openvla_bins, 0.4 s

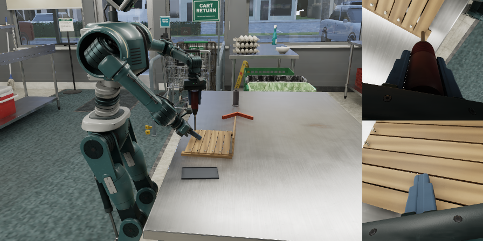R 87 82 1636, 77 53 36, 22 31 -92, 0. L 71 -94 1724, 2 94 33, -100 5 -8, 37. Base. Camera 631, -2 -95 -32

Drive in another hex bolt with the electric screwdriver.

128 128 128 128 128 128 0 149 118 122 128 128 128 0 128 128 128
